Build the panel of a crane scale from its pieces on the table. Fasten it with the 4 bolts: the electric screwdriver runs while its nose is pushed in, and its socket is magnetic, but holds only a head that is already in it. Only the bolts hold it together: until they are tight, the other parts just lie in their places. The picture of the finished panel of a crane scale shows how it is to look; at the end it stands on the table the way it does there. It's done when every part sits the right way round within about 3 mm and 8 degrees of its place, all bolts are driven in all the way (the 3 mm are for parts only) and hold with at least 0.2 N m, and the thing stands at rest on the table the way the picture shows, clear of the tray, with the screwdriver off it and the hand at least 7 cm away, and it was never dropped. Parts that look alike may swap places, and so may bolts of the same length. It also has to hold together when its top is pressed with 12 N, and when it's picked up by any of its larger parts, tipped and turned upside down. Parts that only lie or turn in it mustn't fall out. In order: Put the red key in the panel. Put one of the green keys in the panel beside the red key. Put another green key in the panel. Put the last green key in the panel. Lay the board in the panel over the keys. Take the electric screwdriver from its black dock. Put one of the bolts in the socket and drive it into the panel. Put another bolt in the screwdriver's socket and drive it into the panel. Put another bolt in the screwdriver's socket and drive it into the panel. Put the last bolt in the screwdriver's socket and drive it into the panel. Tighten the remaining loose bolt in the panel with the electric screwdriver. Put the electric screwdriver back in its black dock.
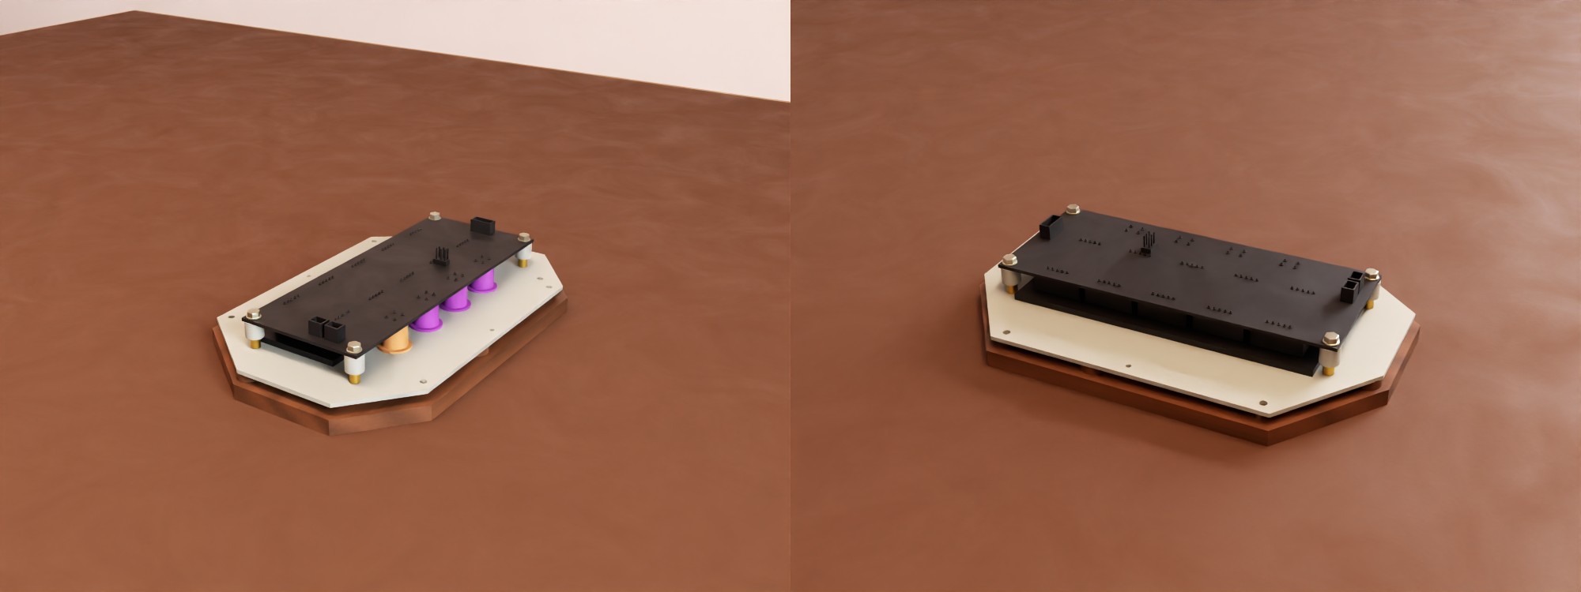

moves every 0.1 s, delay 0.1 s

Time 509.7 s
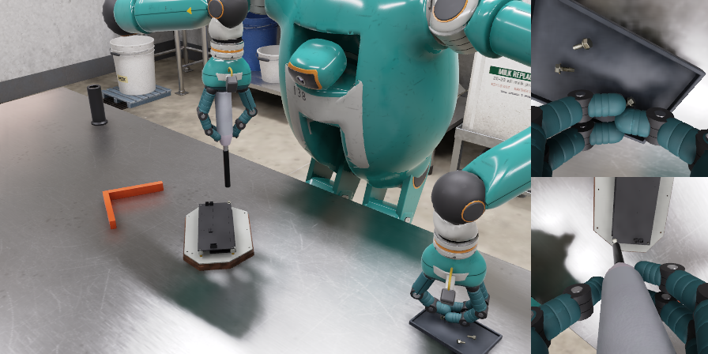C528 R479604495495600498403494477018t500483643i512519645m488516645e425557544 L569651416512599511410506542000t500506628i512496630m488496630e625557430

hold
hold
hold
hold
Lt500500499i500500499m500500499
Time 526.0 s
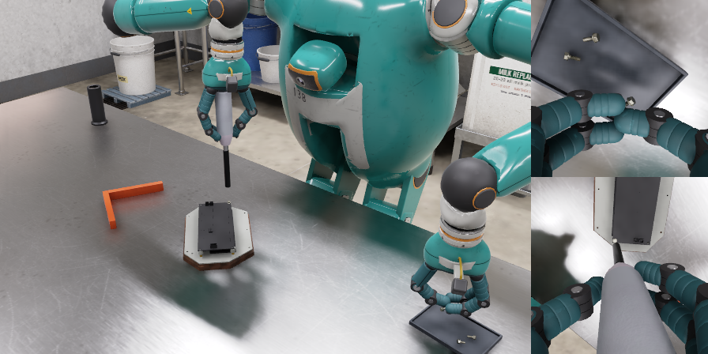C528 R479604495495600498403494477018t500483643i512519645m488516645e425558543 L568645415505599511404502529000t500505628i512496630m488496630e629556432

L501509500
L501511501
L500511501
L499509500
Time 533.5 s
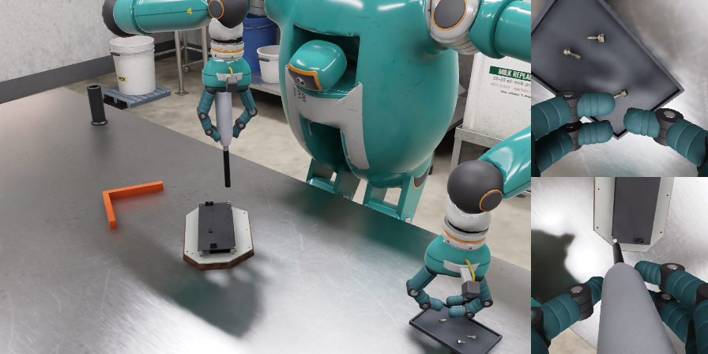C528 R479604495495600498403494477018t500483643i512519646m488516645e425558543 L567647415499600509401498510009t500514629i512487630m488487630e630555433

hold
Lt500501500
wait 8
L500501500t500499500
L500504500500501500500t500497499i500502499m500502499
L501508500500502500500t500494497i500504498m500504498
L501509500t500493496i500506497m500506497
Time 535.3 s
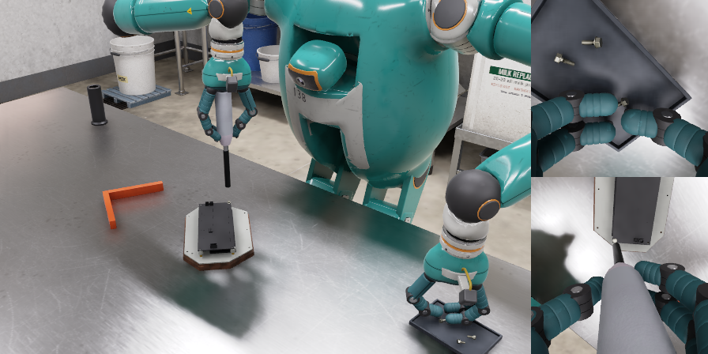C528 R479604495495600498403494477018t500483643i512519646m488516645e425558543 L567650415499600509401498512007t500513629i512489631m488488631e630558433

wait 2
L500501500
hold
L500502500
L500502500
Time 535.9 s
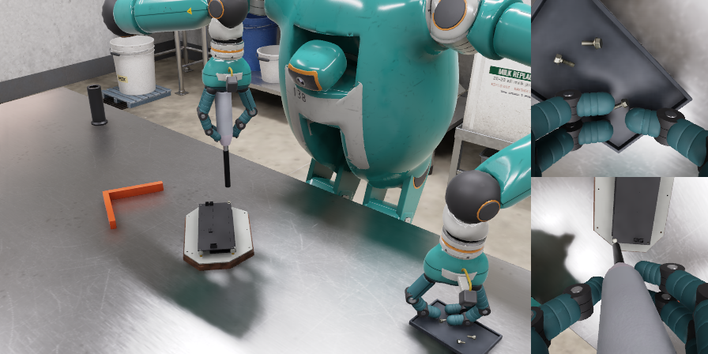C528 R479604495495600498403494477018t500483643i512519646m488516645e425558543 L567651415499600509401498512007t500513629i512488631m488488631e630558433

Ri500474488 L500502500
L500502500
hold
Li500499501
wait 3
Li500498502
hold
Lt500497500i500502502m500503500
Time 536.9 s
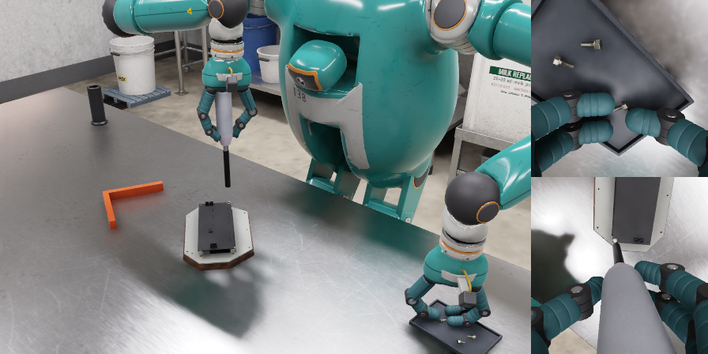C528 R479604495495600498403494477018t500483643i512519645m488516645e425558543 L567651415499600509401498512007t500513629i512489630m488488631e630558433

Lt500495500i500504501m500505500
L500500500m500505500
Lt500496500i500504500m500505500
Lt500496500i500504500m500504500
Lt500500499i500501500m500501499
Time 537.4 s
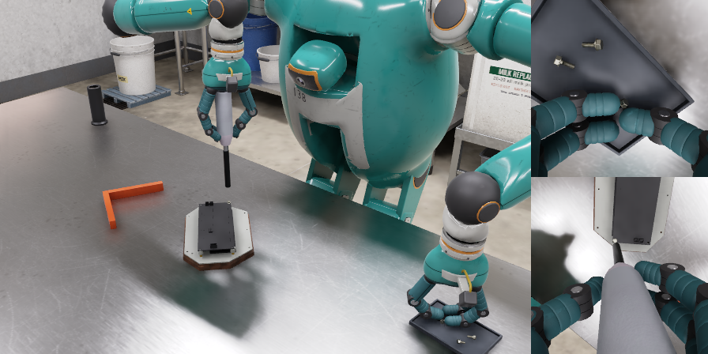C528 R479604495495600498403494477018t500483643i512519645m488516645e425558543 L567651415499600509401498512000t500507629i512494630m488494631e630558433

Lt500498498i500502499m500503498
Lt500498498i500502499
L500501500t500497499i500503499m500503499
hold
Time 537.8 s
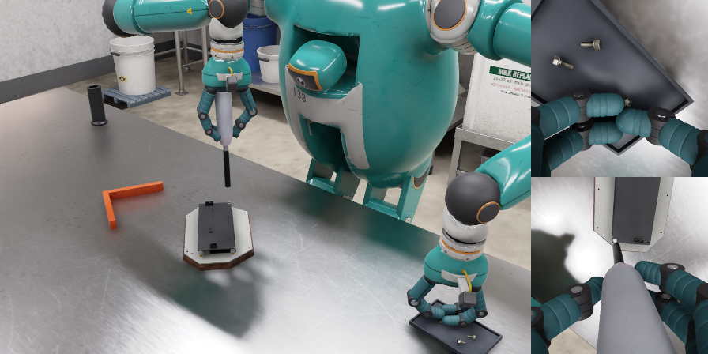C528 R479604495495600498403494477018t500483643i512519645m488516645e425558543 L567651415499600509401498512000t500506628i512495629m488496629e630558433

Li500501500m500501500
L501501500
hold
hold
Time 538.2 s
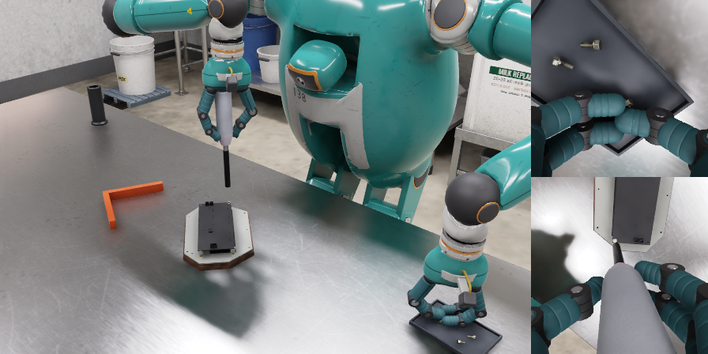C528 R479604495495600498403494477018t500483643i512519645m488516645e425558543 L567651415499600509401498512000t500506628i512496629m488496630e630558433

hold
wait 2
Le504511504
L500499500
L500495500m500502499
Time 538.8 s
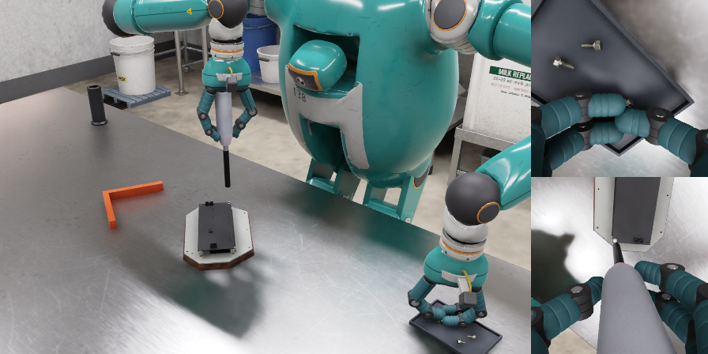C528 R478604495495600498403494477018t500483643i512519645m488516645e425557543 L567651415499600509401498512000t500506628i512496629m488496630e631561434

L499489500
L499484499
L500485499
L501491499
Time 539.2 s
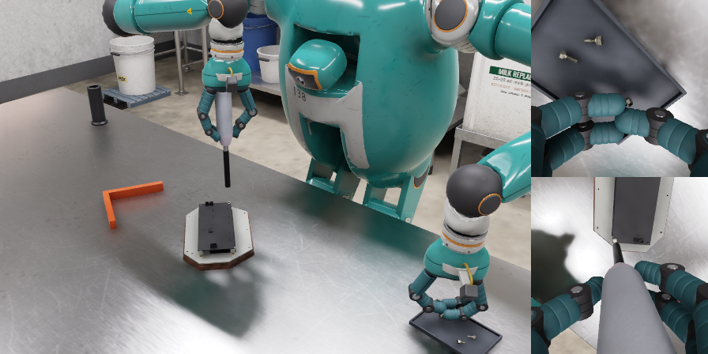C528 R479604495495600498403494477018t500483643i512519645m488516645e425557543 L567646415499600509401498512000t500505628i512496630m488496630e631557434

hold
hold
hold
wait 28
R500498497 L500497500500501502500
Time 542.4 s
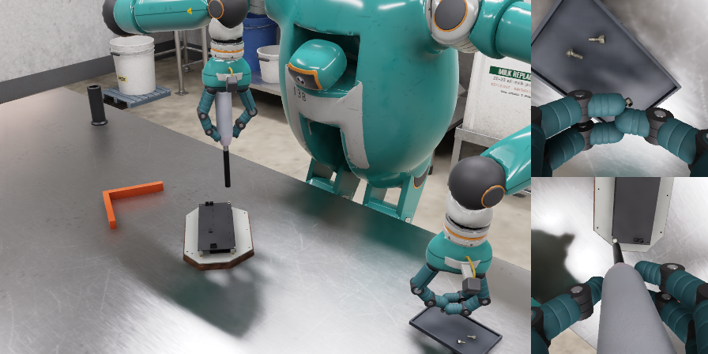C528 R479604495495600498403494477018t500483643i512519645m488516645e425557543 L567645415499600509401498512000t500505628i512496630m488496630e632557434

R501495491498501498500e500490499 L500490501500505505500
R503491483496503496500e500484498 L498482501501509510500
R504486472493504494500 L492474503501514517500
R505483463490505492500 L482474506500518523500
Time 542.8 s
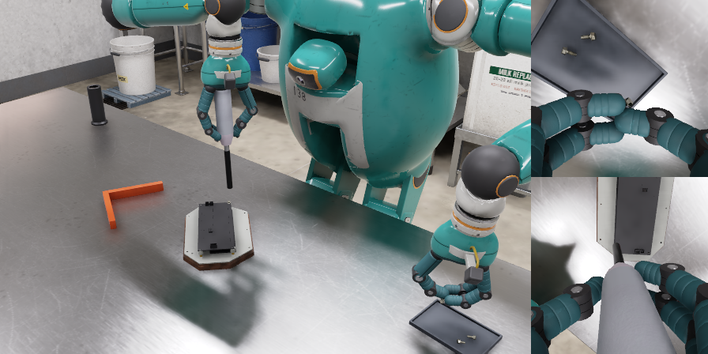C528 R480601488500600492402498481018t500483643i512519645m488516645e425553542 L565638416485598511405483525000t500505628i512496630m488496630e635549437

R506480459489505491500 L469481509498520526500
R506479458489506491500 L459489511496519526500
R506479457488506490500 L455493513495519526500
R506479458488506490500e507507489 L454495513494518527500
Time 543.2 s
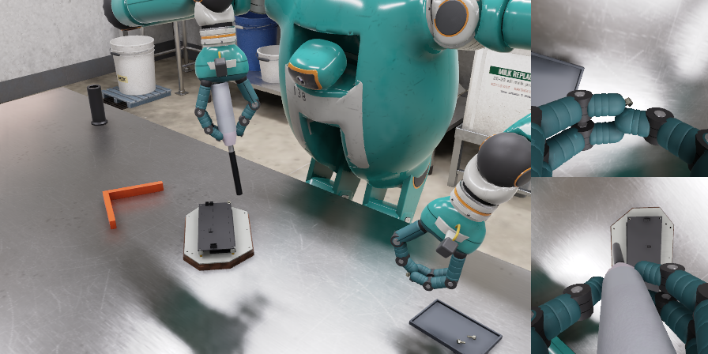C528 R483591467514595473401511489018t500483643i512519645m488516645e427554538 L546631421450585517433450554000t500505628i512496630m488496630e637548438

R506480461489506491500 L454495512492517527500
R506483467491505493500 L455495511490516527500
R504487475493503495500 L454495511488514527500
R502492485495502496500 L453497512487512527500
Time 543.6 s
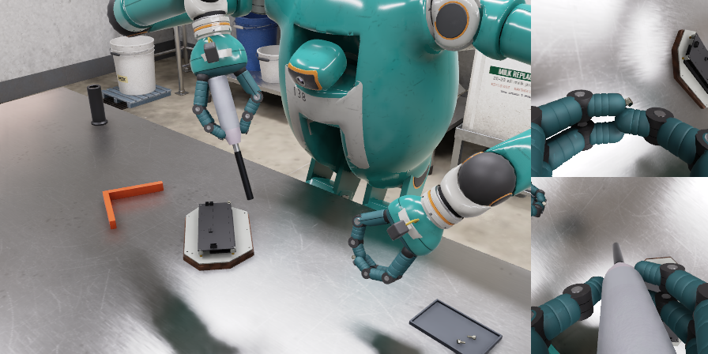C528 R485585453521590462402520494018t500483643i512519645m488516645e430556533 L525628426424562520470440574000t500505628i512496630m488496630e637565439

R501497494 L452497513486511527500
R500499499 L453497513487509524500
L456497512490507518500
L462498511494504511500
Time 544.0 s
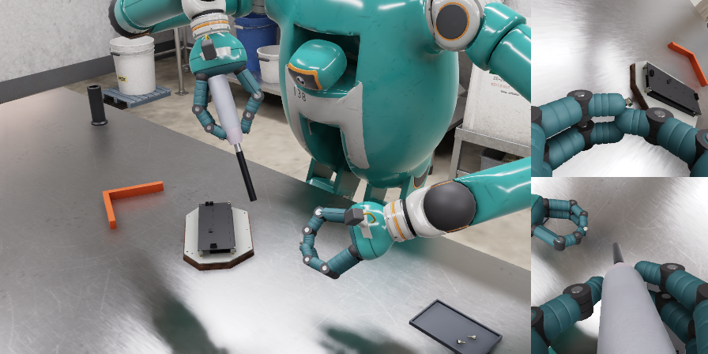C528 R485584453521589460402521494018t500483643i512519645m488516645e431556533 L505627432411540522498448585000t500505628i512496630m488496630e629589442

L472500510497501505500
L483499507e488501494
L492499503500500500500
hold
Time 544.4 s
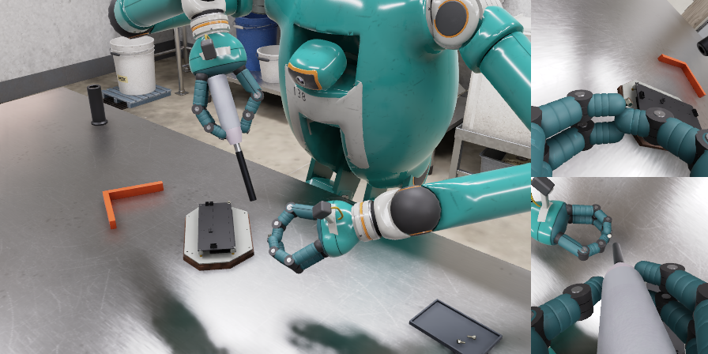C528 R485584453521589460402521494018t500483643i512519645m488516645e431556533 L499626434410538522500449586000t500505628i512496630m488496630e623592441

hold
hold
hold
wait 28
R502501498502503499500
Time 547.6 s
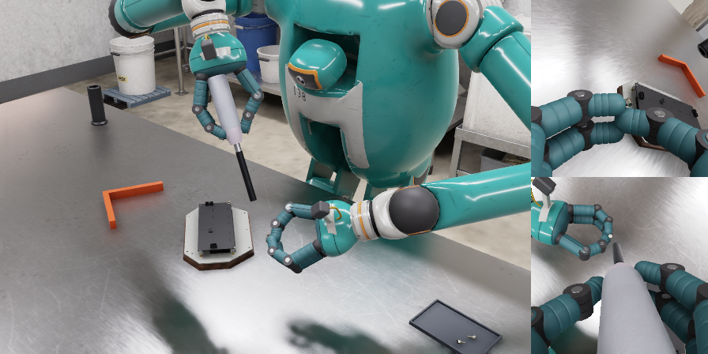C528 R485584453521589460402521494018t500483643i512519645m488516645e431556533 L499627434410538522499449586000t500505628i512496630m488496630e623592441

R504505494503508497500
R508510490506513495500
R510514488508517493500
R509512490507516493500
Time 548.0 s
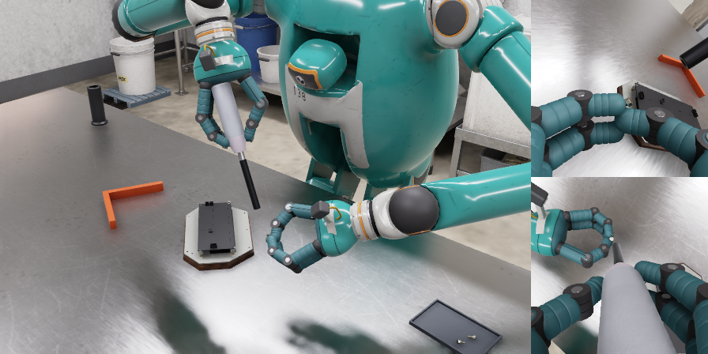C528 R488589448521591464406529517018t500483643i512519645m488516645e434558529 L499627434410538522499449586000t500505628i512496630m488496630e623592441

R507508493505512495500
R504504496502507497500
hold
hold
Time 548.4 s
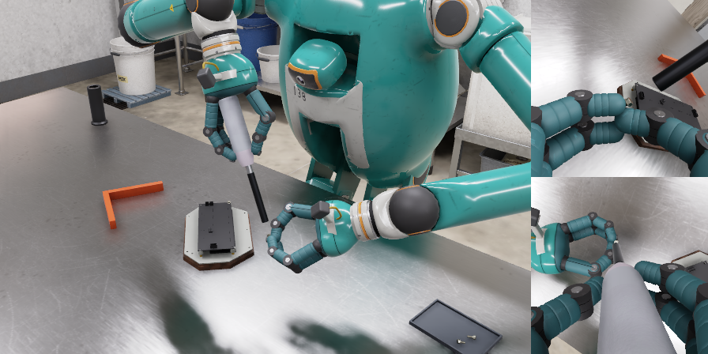C528 R490591447522591465409532526018t500483643i512519645m488516645e437559526 L499627434410538522499449586000t500505628i512496630m488496630e623592441

hold
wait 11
L501497501
L500495502
L499493503
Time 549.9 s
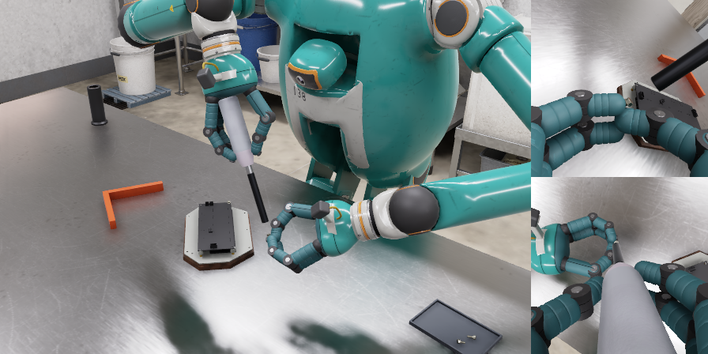C528 R490591447522591465409532525018t500483643i512519645m488516645e436559526 L499626434410538522499449586000t500505628i512496630m488496630e623592440

L497493503
L497494502
L499495502
L500496501
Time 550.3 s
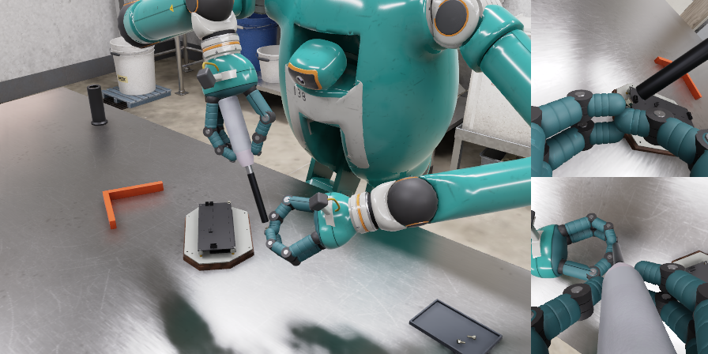C528 R490591447522591465409532525018t500483643i512519645m488516645e436559526 L498623435410538522499449586000t500505628i512496630m488496630e623590439

L500497501
L499498500
L499499500
hold
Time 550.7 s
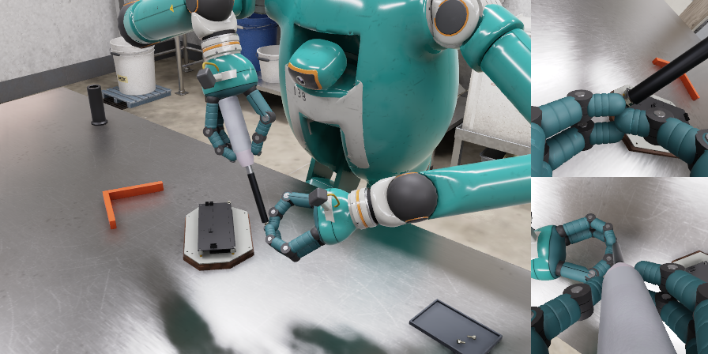C528 R490591447522591465409532525018t500483643i512519645m488516645e436559526 L498622436410538522499449586000t500505628i512496630m488496630e623589439

L500499500
hold
L500500501
hold
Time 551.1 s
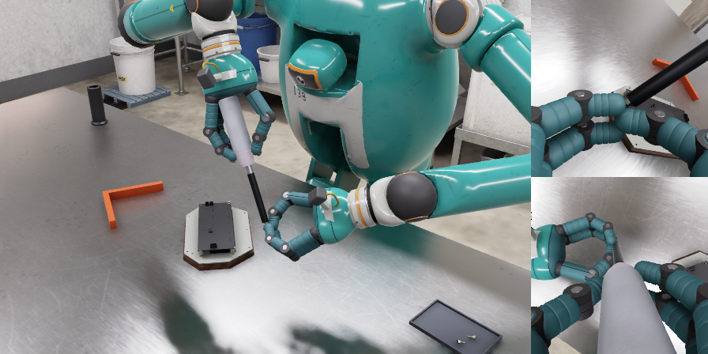C528 R490591447522591465409532525018t500483643i512519645m488516645e436559526 L498622436410538522499449586000t500505628i512496630m488496630e623589439

hold
hold
L499500499
hold
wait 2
